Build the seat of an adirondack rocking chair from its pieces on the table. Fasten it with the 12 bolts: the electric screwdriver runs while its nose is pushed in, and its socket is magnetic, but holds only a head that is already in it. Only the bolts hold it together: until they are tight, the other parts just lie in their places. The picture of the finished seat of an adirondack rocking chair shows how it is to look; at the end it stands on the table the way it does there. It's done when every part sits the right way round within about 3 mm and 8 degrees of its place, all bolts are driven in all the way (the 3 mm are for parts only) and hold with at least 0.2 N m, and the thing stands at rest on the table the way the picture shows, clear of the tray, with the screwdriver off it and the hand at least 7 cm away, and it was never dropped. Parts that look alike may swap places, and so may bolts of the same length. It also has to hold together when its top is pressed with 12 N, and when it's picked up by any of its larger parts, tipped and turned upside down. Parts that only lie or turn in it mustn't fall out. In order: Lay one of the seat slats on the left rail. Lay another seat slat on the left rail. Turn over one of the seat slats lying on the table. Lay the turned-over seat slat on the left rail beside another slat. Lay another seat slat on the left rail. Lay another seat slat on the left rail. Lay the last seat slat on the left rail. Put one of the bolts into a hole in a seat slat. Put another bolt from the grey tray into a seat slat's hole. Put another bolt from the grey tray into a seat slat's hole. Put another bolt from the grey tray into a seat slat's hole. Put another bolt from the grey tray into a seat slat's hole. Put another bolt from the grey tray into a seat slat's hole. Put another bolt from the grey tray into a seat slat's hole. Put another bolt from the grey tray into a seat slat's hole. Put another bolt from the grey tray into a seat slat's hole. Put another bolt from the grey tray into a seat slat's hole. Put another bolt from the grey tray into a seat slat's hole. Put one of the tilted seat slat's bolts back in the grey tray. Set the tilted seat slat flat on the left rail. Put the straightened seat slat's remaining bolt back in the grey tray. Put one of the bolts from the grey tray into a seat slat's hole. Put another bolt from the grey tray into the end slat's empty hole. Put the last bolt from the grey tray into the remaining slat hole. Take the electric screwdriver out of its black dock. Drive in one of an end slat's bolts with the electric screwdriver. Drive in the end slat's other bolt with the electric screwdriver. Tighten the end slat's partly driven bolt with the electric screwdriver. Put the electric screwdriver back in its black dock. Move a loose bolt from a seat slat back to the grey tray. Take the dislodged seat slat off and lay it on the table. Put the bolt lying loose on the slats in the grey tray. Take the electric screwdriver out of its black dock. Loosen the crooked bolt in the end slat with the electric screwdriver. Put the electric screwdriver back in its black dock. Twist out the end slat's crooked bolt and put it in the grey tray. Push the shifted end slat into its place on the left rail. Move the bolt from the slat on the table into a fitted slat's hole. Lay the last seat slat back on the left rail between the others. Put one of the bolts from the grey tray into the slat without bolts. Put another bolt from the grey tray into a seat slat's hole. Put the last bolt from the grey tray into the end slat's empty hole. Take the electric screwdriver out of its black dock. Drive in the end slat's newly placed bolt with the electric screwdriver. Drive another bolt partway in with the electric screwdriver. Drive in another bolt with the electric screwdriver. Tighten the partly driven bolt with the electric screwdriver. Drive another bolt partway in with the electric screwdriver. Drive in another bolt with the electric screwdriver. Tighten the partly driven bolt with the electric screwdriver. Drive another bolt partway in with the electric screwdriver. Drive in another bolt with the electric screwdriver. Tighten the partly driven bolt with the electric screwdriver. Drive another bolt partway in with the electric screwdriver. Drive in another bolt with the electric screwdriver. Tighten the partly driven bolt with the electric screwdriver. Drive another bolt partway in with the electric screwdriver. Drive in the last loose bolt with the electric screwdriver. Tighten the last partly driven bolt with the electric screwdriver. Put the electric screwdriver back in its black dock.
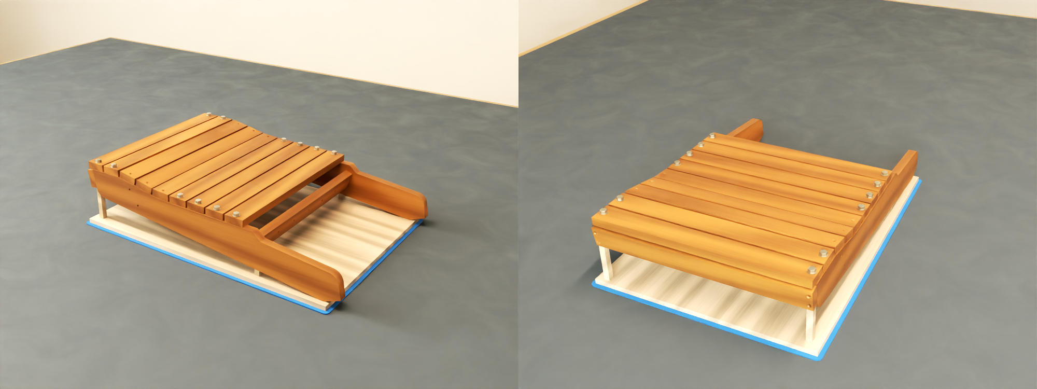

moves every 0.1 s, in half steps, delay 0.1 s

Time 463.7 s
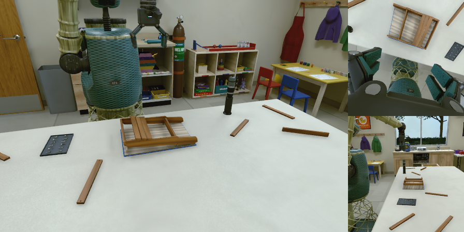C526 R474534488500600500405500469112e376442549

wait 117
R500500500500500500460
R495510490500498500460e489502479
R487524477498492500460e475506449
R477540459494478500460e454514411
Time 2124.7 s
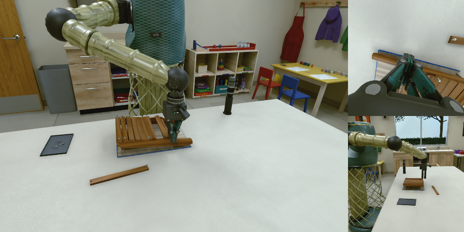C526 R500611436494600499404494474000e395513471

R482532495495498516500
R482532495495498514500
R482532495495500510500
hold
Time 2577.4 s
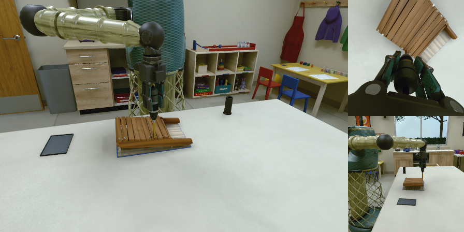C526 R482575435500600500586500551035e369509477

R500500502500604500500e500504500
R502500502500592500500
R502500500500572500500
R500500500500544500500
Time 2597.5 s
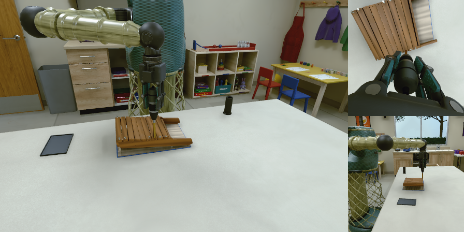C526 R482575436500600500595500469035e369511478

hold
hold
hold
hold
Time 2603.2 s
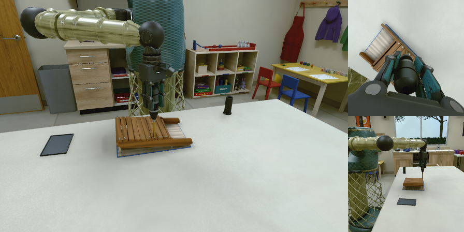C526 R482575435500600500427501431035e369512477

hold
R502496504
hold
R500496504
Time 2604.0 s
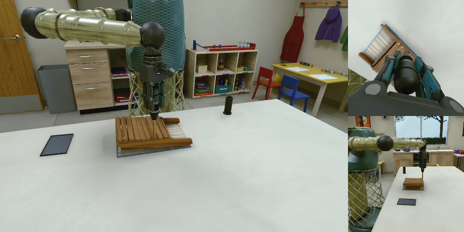C526 R482575435500600499427500431035e369512477

R502498500
hold
R502500500500502500500
R500500500500520500500
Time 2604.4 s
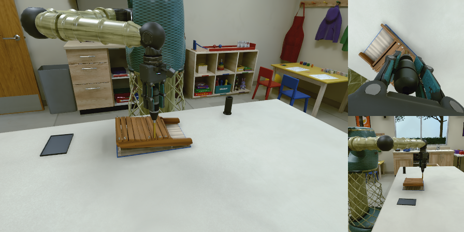C526 R482575435500600500427500431035e370511477

R500500500500544500500
R500500500500570500500e498504500
R500500500500592500500
R500500500500600500500
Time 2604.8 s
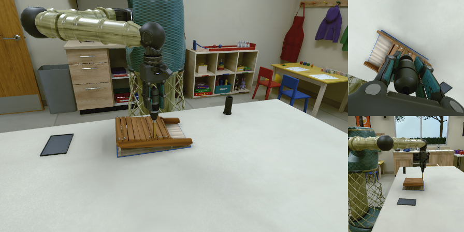C526 R482575435500600500414500449035e370512477

R500500500500602500500e500504500
R500500500500602500500
R500500500500602500500
R500498500500602500500e500502500
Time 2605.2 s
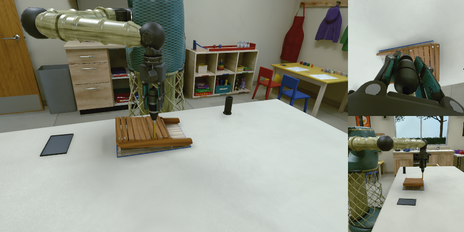C526 R482575435500600500405500531035e370512477

R500500502500602500500
R500500502500602500500
R500500502500602500500e498502500
R500500502500602500500
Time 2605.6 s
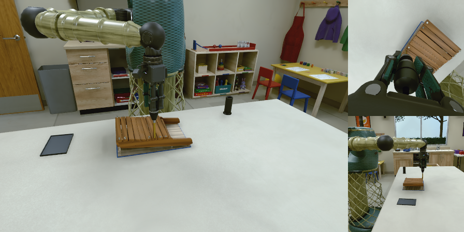C526 R482575435500600500453500588035e370511477

R500500500500604500500
R500500500500602500500e498506500
R500500502500602500500
R500500502500602500500
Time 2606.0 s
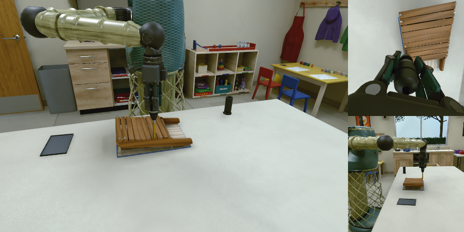C526 R482575435499600500527500596035e370511477

R500500502500602500500e498502500
R500500502500604500500
R500500502500602500500
R502500502500602500500e500502500
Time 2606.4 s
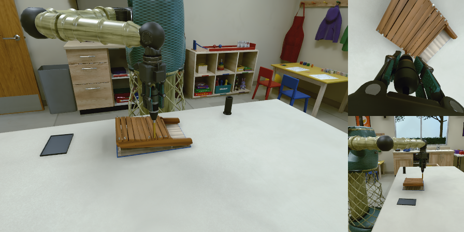C526 R482575435500600500581500559035e369511477

R502500502500600500500
R502500502500580500500
R500500500500558500500e500504500
R502500500500530500500
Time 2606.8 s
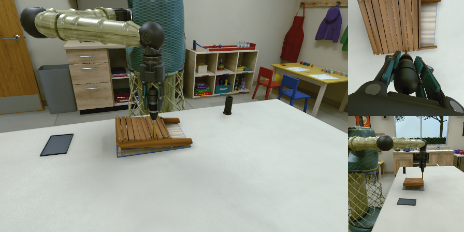C526 R482575436500600500598500483035e369511478

R500500500500510500500
hold
hold
hold
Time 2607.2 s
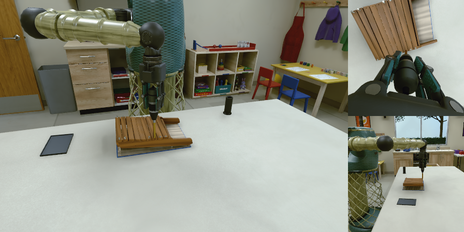C526 R482575436500600500595500469035e369512478

hold
hold
hold
hold
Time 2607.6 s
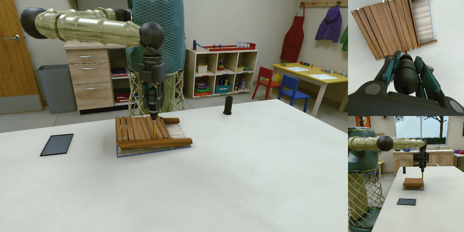C526 R482575436500600500595500469035e369512478

hold
hold
hold
hold
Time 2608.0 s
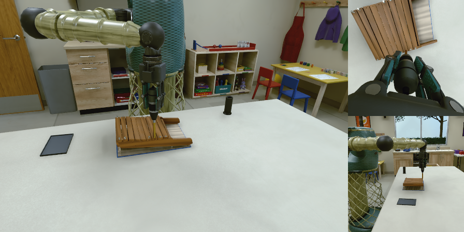C526 R482575436500600500595500469035e369512478

hold
hold
hold
R500500500500498500500
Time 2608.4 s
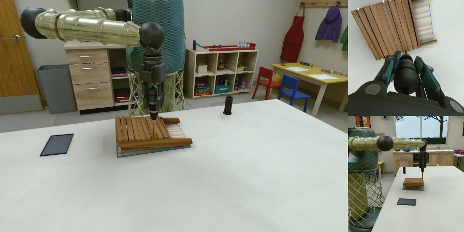C526 R482575436500600500595500469035e369512478

R500496500500496500500
R502492500500496500500
R502488500
R502486502
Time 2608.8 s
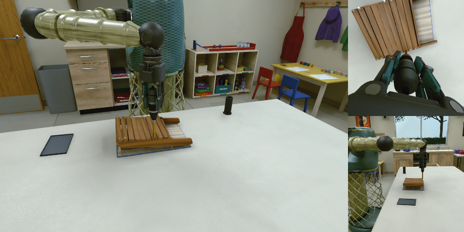C526 R482575436500600500596500471035e369512478

hold
hold
hold
hold
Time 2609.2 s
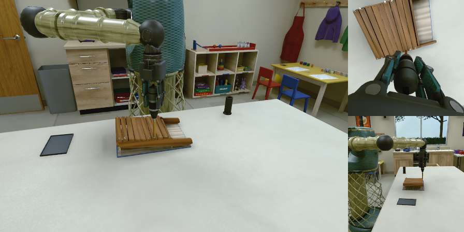C526 R482574436500600500596500471035e369511478

R500496500
hold
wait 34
R500496502500498500500
R498488508500488500500
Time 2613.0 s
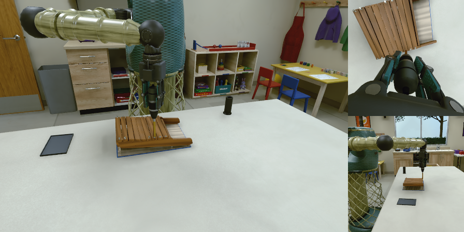C526 R482574435500600500596500471035e369511478

R495476516500476500500
R493478522500462500500
R492488525500446500500
R492496527500436500500e486504505
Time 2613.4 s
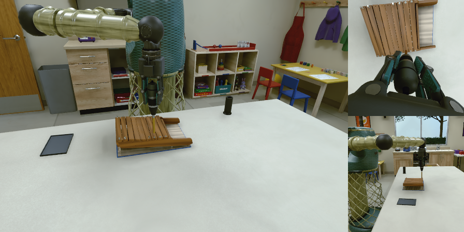C526 R481571438500600500599500488035e367509478

R494498526500434500500
R492498527500434500500
R492500527502434500500e486504507
R492496525502434500500
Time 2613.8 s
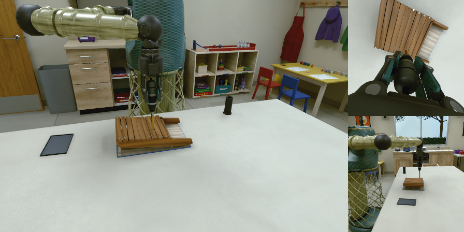C526 R479571444500600500593500536035e364509480

R492496525500434502500
R492494527500434500500e486500505
R494498528500434500500
R492498525500434500500
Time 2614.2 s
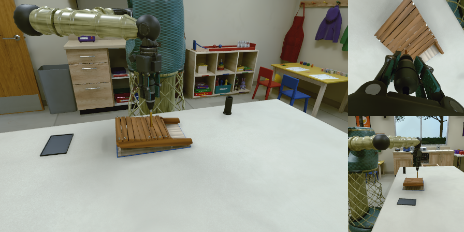C526 R477570449500600500564500577035e361510481

R492500525500434500500e486506507
R494496526502434500500
R492496527502434500500
R492494525500436500500
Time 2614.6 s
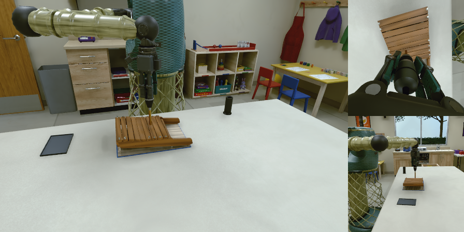C526 R475571455500600500519500598035e358511482

R492500527500436500500e486504507
R492498527500434500500
R492496525500434500500
R494494524500432500500e490500505
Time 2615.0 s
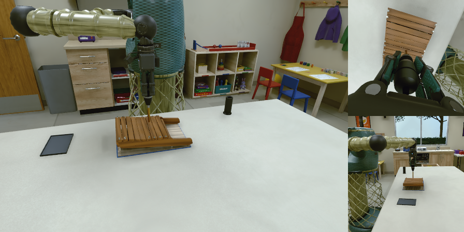C526 R473571460500600500471500596035e355510484

R494498528500434500500
R492500527500434500500
R492500527502434500500e490504507
R494494524502434500500
